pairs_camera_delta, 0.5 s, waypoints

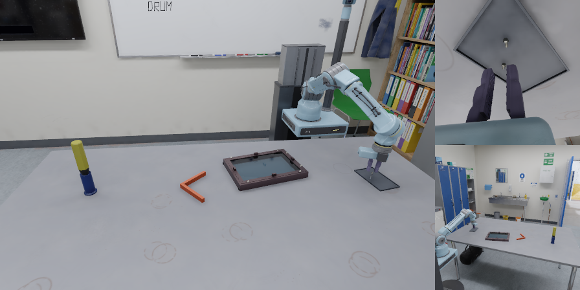R 659 101 1093, -1 89 45, 96 14 -25, 17. Base. Camera 1414, 0 -88 -48

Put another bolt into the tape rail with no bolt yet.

position x=+19 y=-13 z=+23 rotation rx=-7.8 ry=+5.9 rz=+6.6 grip=-6 | base forward=+0 left=+0 turn_left=+0.0
